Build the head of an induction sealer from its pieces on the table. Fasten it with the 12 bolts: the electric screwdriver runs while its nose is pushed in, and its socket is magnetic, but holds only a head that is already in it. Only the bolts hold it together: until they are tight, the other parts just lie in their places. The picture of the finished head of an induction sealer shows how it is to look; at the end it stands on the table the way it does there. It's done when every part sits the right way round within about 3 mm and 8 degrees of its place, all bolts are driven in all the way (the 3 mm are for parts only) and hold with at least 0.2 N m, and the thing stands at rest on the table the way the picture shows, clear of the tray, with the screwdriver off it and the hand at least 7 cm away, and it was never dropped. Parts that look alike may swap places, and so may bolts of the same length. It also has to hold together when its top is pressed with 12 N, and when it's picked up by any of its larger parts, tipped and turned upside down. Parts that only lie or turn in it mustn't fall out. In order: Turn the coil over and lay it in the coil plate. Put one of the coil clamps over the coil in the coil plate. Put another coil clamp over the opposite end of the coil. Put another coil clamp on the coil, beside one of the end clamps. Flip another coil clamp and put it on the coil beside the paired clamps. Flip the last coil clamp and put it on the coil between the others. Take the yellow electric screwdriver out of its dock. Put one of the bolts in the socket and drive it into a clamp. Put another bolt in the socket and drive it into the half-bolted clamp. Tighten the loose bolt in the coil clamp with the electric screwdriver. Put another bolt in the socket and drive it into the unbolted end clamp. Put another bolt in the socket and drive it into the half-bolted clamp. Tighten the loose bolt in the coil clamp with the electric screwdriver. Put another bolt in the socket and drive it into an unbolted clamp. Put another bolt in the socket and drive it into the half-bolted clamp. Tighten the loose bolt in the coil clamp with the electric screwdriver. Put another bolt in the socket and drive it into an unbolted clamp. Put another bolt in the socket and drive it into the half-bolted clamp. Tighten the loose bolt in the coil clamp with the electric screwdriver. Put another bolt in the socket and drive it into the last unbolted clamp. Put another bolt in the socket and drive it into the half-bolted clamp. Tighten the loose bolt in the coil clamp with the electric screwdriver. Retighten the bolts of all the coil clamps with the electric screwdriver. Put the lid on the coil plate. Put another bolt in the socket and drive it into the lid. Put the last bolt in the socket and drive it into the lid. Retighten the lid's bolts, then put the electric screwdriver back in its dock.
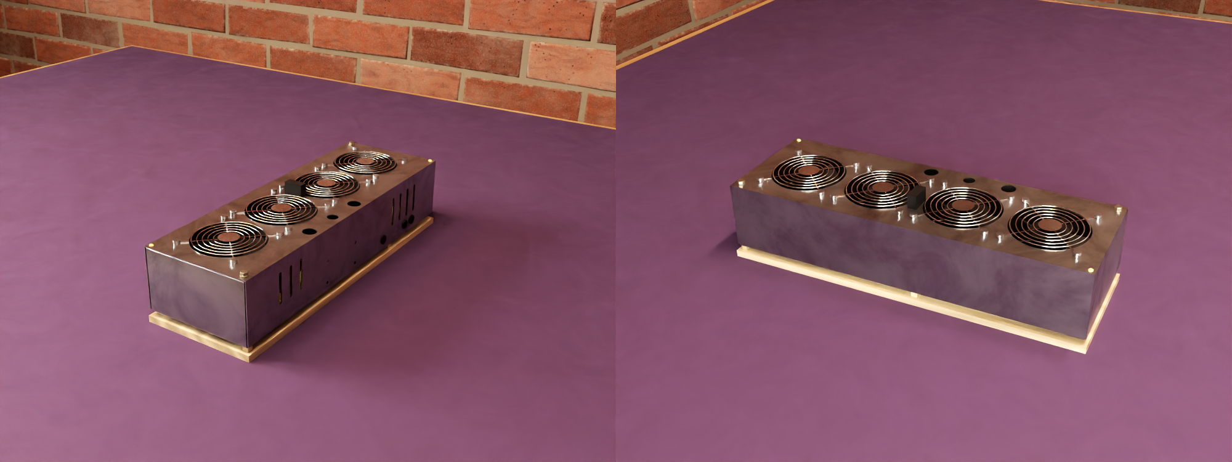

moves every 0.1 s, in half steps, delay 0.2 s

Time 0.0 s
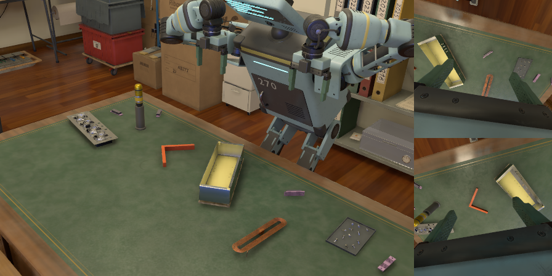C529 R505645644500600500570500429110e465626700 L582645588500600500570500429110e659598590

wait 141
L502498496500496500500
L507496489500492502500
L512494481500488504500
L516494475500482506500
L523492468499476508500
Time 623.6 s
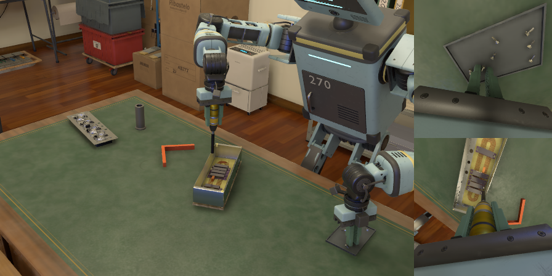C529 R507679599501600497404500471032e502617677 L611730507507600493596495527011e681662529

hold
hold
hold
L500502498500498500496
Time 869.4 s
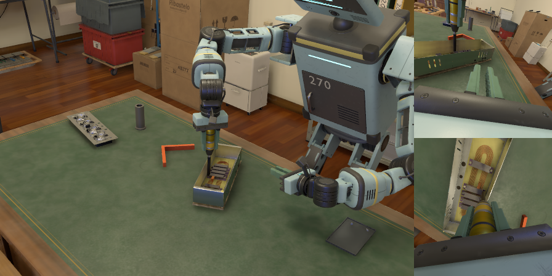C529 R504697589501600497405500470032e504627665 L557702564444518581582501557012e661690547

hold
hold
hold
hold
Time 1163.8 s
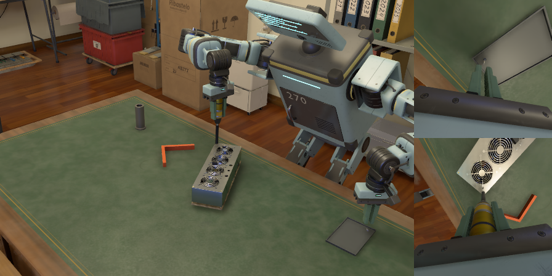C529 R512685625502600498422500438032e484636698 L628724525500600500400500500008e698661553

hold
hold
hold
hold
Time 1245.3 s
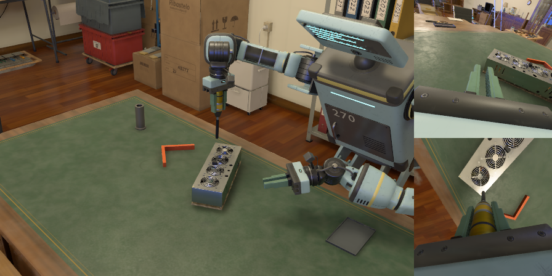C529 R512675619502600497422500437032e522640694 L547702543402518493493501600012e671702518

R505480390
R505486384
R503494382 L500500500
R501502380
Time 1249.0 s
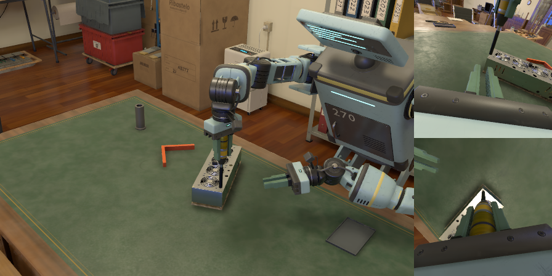C529 R514681548502600498422500437032e543639619 L547702543402518493493501600012e672702519

R500508500
R504504500
R506504500
hold
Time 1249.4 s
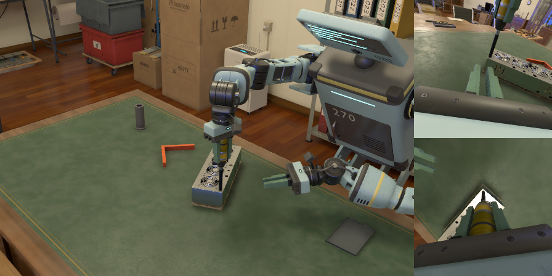C529 R514683548502600497422500437032e541640620 L547702543402518493493501600012e672702519

R502502496
R500504494
R498504494
R498508498
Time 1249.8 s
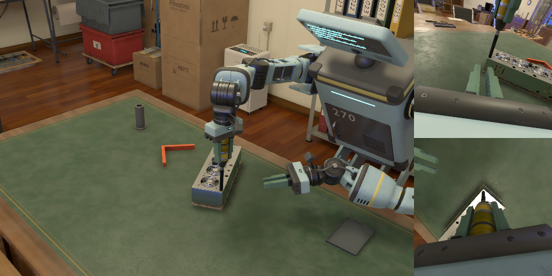C529 R514683547502600498422500437032e542640620 L547702543402518493493501600012e672702519

R500514502
R500516502
R500514502
R500512500
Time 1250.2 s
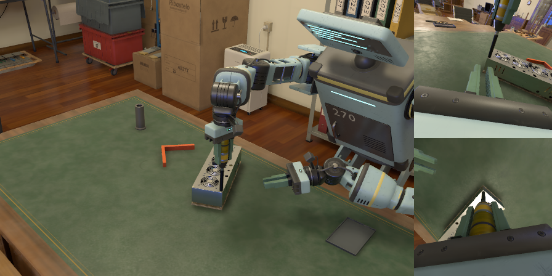C529 R514684548501600497422499437032e541640620 L547702543402518493493501600012e672702519

hold
hold
hold
hold
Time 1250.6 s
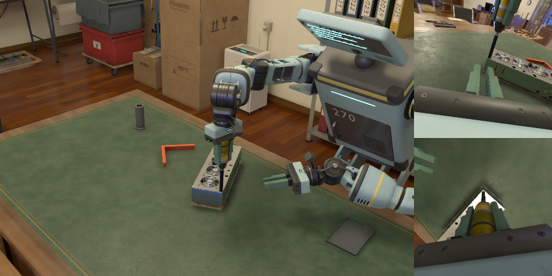C529 R514685548502600497422500437032e541641620 L547702543402518493493501600012e672702519

hold
R498504500
R500498500
R500498500
hold
R500508500
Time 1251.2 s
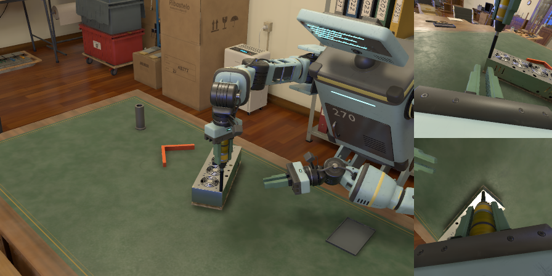C529 R514684548502600497422500437032e541640620 L547702543402518493493501600012e672702519

R500514500
hold
hold
hold
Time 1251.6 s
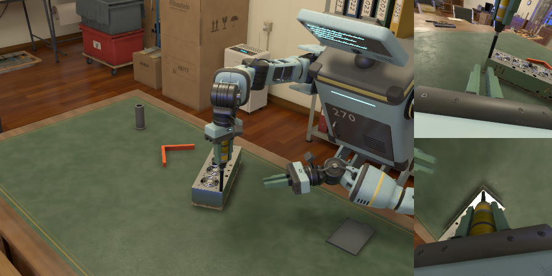C529 R514685548502600497422500437032e541641620 L547702543402518493493501600012e672702519

hold
R500502500
R500496500
R500498500
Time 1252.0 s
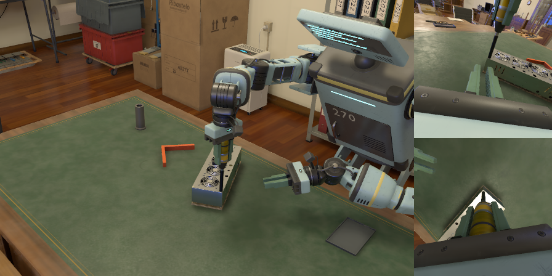C529 R514685548502600497422500437032e541641620 L547702543402518493493501600012e672702519

hold
hold
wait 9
R498500500500496498500
R498500500500492498500
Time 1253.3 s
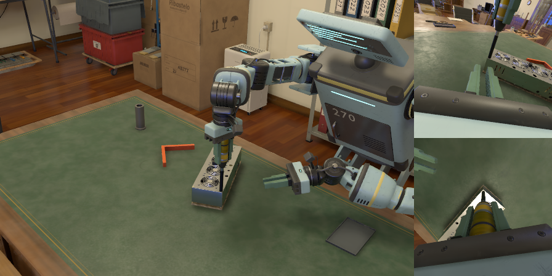C529 R514684548502600497422500437032e541640620 L547702543402518493493501600012e672702519

R500498500
R500496500
R500490500
R500486500
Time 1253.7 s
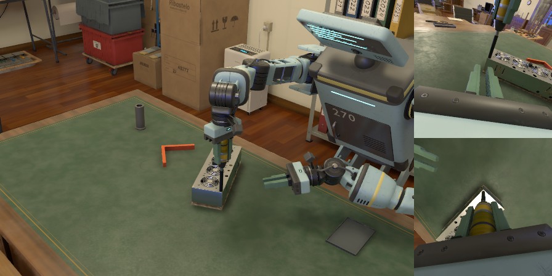C529 R514684548503600498424501435032e542640619 L547702543402518493493501600012e672702519

hold
hold
hold
hold
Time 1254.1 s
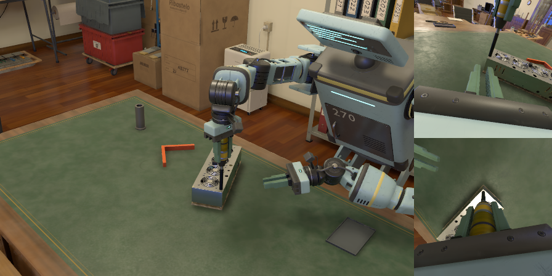C529 R514682548503600498424501435032e542640619 L547702543402518493493501600012e672702519

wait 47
R500490500500502500500 L500500500502500498500
R500476500500506500500 L502502500508498495500
R500466504500506502500 L502502500517496485500
R495470514 L502502500528494474500
R486474527 L504504500537488465500
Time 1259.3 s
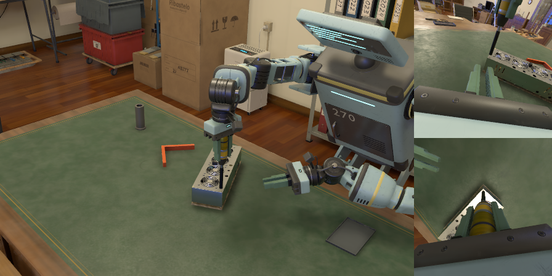C529 R514679548503600497423501437032e543638619 L547703543403522493492496600012e671699517

R476476544 L504506502545482457500
R469478562500500498500e455482565 L506506502548478452500
R460480579 L508506501546472449500
R453486589 L510504501544468449500
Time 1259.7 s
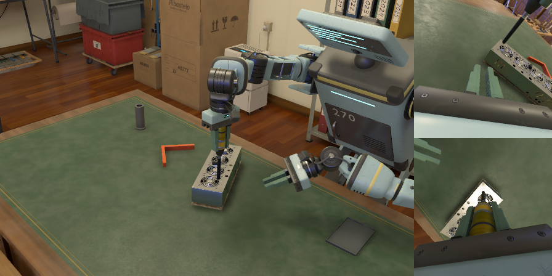C529 R511675553502600498422500437032e539635625 L547704543411545493480475595012e665692515

R451496592 L510500501540464451500
R453508591 L512500501536462451500
R455520589 L514500503532460448500
R458528581 L514498503528456448500
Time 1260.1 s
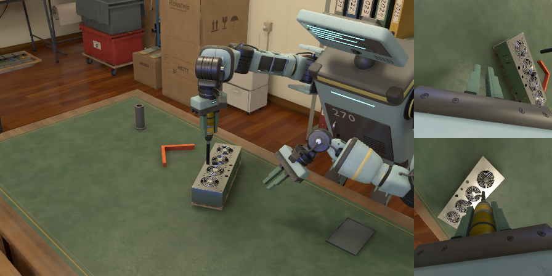C529 R502672572502600497422500437032e528634643 L549705543436576495447460575012e653684516

R465528565 L514498503522454448500
R474522548 L514496501518454451500
R483516533 L512496501511458457500
R490508519 L510496501507468464500e457460531
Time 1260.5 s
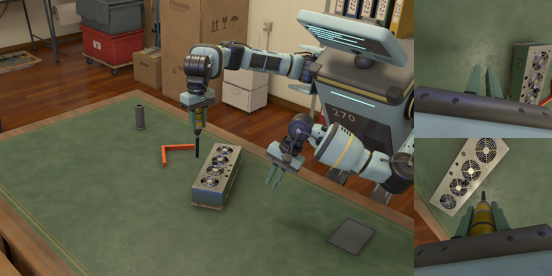C529 R493678589503600497422500437032e522637660 L552704544471596498414475545012e638676523

L506498500504478476500
L504498498501488488500e487476509
hold
R500498500
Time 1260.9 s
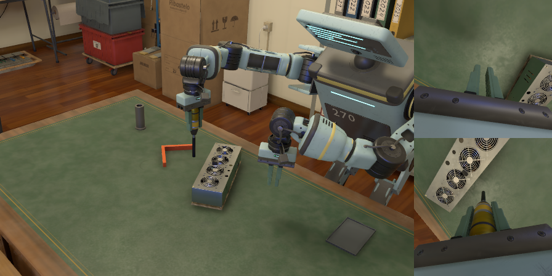C529 R491680594503600498422501437032e521639664 L555704544499600501402498520012e629667530

L500502500500500500500
L500500500
hold
B500499500
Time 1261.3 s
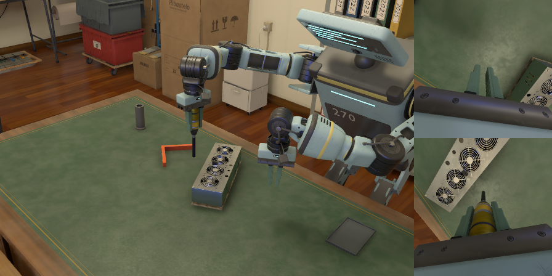C529 R491680594503600498422501437032e521639664 L555704544499600500402499519012e629667530

B500494500
B500488500
B500481500
B500475500
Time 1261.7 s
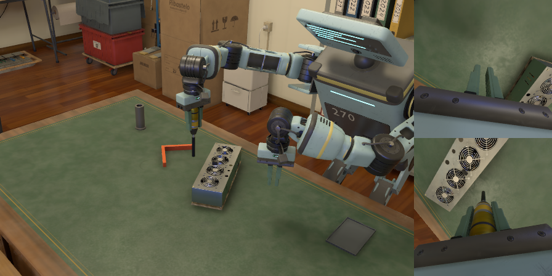C529 R490680595502600498422501437032e520639665 L554703545499600501402499519012e628667531

B500471500
B500468500
B500466500
B500466500
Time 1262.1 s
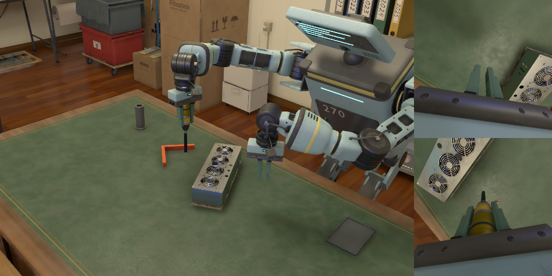C529 R482680603503600498422501437032e513639672 L546704553499600500402499519012e621667538

B500468500
B500470500
B500474500
B500479500
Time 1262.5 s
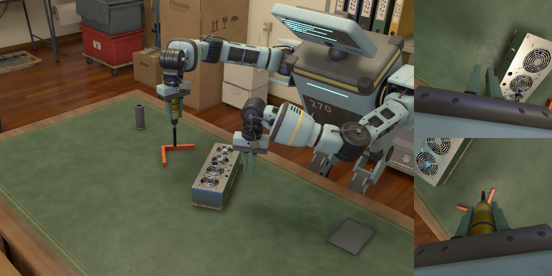C529 R472680613503600498422501437032e503639683 L536704563499600500402499519012e611667548

B500484500
B500491500
hold
hold
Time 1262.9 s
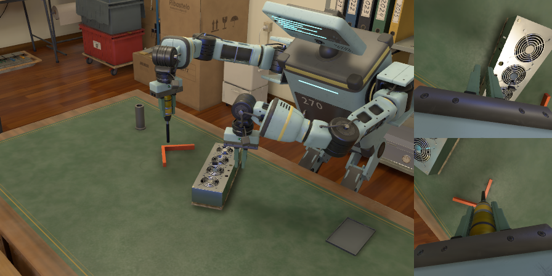C529 R465680620503600497422501437032e496639690 L529704570499600500402499519012e603667556

hold
hold
hold
hold
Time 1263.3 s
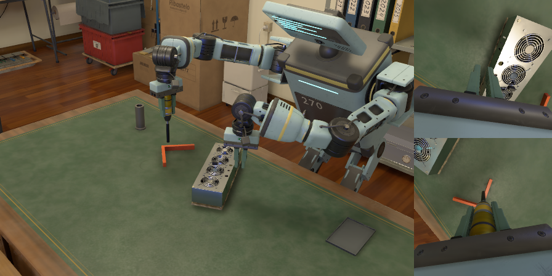C529 R466680619503600498422501437032e496639690 L530703569499600500402499519012e604667556

hold
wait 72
R498498502500502500500 L500498500
R493496511500510500500 L500488500
R486494527500520500500 L500474500e500474496
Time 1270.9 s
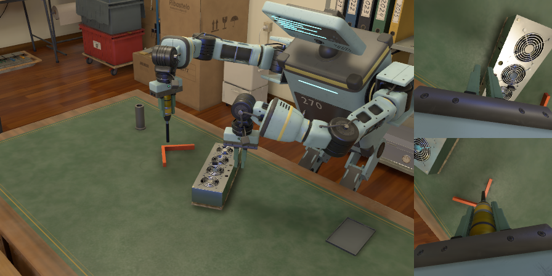C529 R466680619503600498422501437032e496639690 L530704570499600500402499519012e603666556

R474492548502536500500 L500456500e501450492
R465490567502552500500 L502440500e500438494
R458486581502566500500 L502424500e500428498
R453484589502574500500 L500418500e498426502
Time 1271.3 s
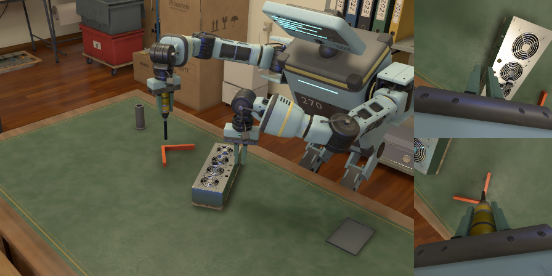C529 R462679627502600498411501455032e495638697 L530697569499600500402499519012e603658555

R451486592502576500500e501504558 L500428500e500432506
R451486592502576500500 L500442500
R451482590500576502500 L498456500
R451492592502576502500 L500482500
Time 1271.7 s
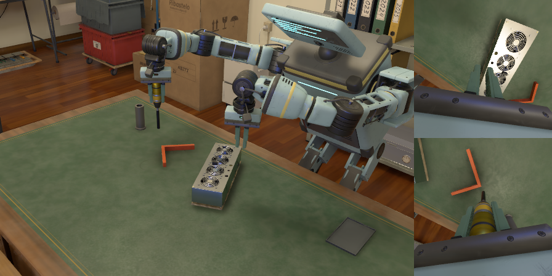C529 R453677644501600498400501501032e495639707 L530683569500600500402500519012e603646555

R451484592500576502500
R453484591500576500500
R453484591500576502500
R455482585500572502500
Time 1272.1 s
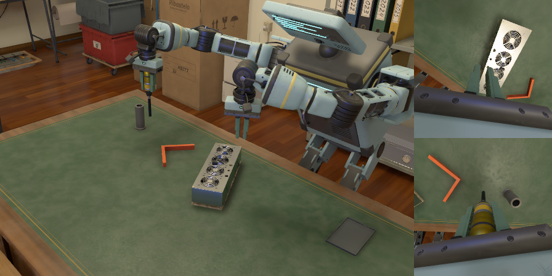C529 R442674667499600498421500561032e497639719 L530676570499600501402499519012e603642557

R460482577500566502500
R467484566500554502500
R478488544500536500500
R488494525500522500500
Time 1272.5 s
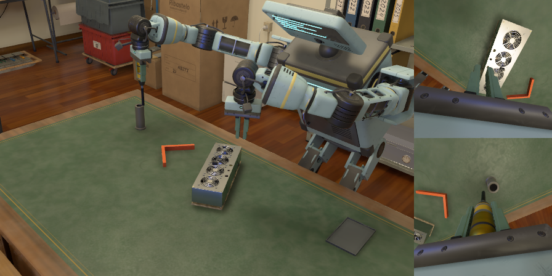C529 R433671685497600498462500593032e498638722 L530676570499600500402499519012e603642557

R495496508
hold
R500498500
hold
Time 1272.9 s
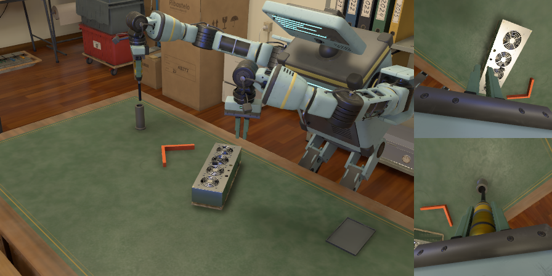C529 R430669690497600499476501597032e498638722 L530676569499600500402499519012e603642557

hold
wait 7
R500502498e502494500
R499512492
R497520490
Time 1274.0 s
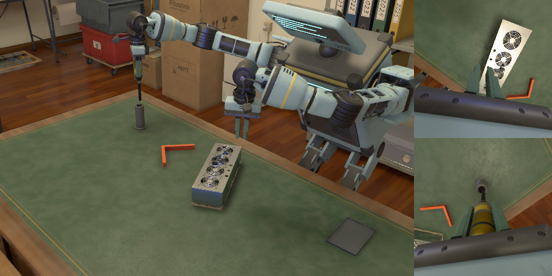C529 R430670690497600499476501597032e498638722 L530676569499600500402499519012e603642557

R499526492
R500530498
R500540500
R498552500
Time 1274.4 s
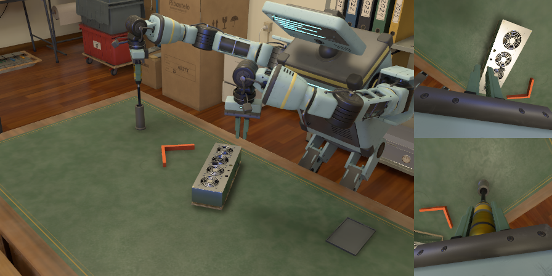C529 R430675688497600499475500597032e498640722 L530676569499600500402499519012e603642557

R498562500
R500562502
R502556502
R502548502
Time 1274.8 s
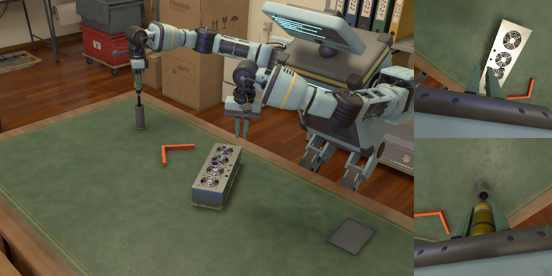C529 R429685688497600499476500597032e498643724 L530676569499600500402499519012e603642557

R500540500
R498530498
R498520498
R500512500
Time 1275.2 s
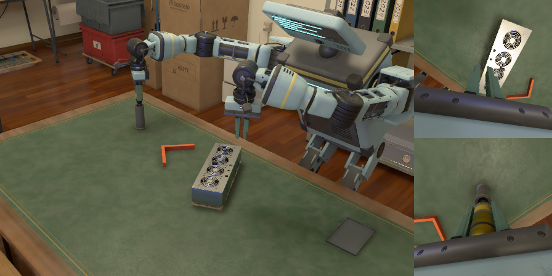C529 R430696689497600499476500597032e498648726 L530676570499600500402499519012e603642557

hold
hold
hold
hold
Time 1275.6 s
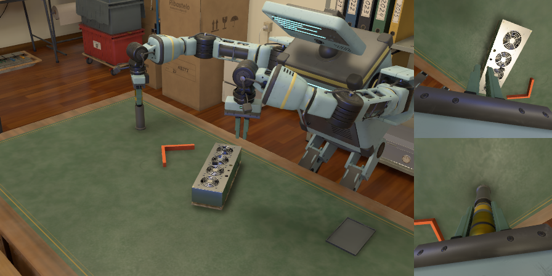C529 R429700689497600499476500597032e498649726 L530676569499600500402499519012e603642557

hold
hold
R500500500500500500520
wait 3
R502492500
R502480500
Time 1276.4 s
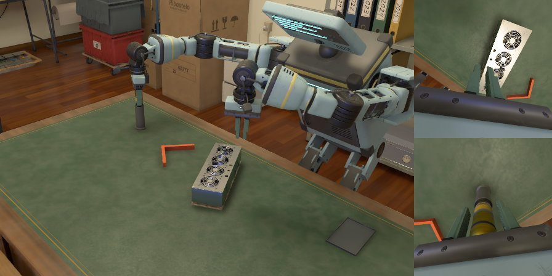C529 R429700688497600499476501597052e498649726 L530676569499600500402499519012e603642557

R502462500
R502444500
R504430500
R504418500e503464490
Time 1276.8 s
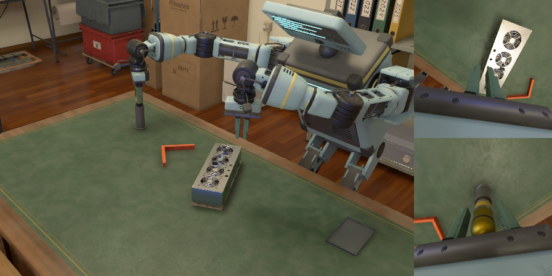C529 R430694689497600499476501597052e498646726 L530676569499600500402499519012e603642557

R502424502
R502446502
R502472500
R500488500
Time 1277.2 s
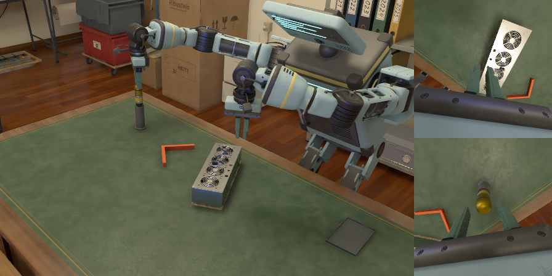C529 R430679689497600498475501597052e498641724 L530676569499600500402499519012e603642557

hold
hold
hold
hold
